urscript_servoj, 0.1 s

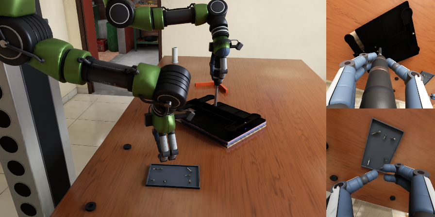R joints -2 -5 84 35 -99 62, 384 -147 80, 0 0 -100, 50 -87 0, 10, tips 0 -14 129, 12 13 131, -12 13 131. L joints 11 7 88 40 -88 99, 525 237 181, 0 0 -100, 33 -94 0, 20, tips 0 19 145, 12 -17 146, -12 -19 146. Torso joints 798. Base. Camera 504 -751 511, -17 89 -42, 98 18 -2
servoj([-0.0351, -0.0804, 1.4707, 0.6148, -1.7258, 1.0749]) # right
rq_move(236) # right
set_thumb([0.000, -0.014, 0.129]) # right
set_index([0.012, 0.013, 0.131]) # right
set_middle([-0.012, 0.013, 0.131]) # right
servoj([0.1986, 0.1213, 1.5383, 0.6946, -1.5431, 1.7363]) # left
rq_move(215) # left
set_thumb([0.000, 0.019, 0.145]) # left
set_index([0.012, -0.017, 0.146]) # left
set_middle([-0.012, -0.019, 0.146]) # left
set_torso([0.798])
set_base([0.000, 0.000, 0.0000])

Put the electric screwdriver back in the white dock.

rq_move(235) # right
servoj([0.1985, 0.1211, 1.5411, 0.6947, -1.5451, 1.7377]) # left
rq_move(245) # left
set_thumb([0.000, -0.012, 0.129]) # left
set_index([0.012, 0.004, 0.137]) # left
set_middle([-0.012, 0.008, 0.133]) # left
set_base([0.000, 0.000, -0.0001])
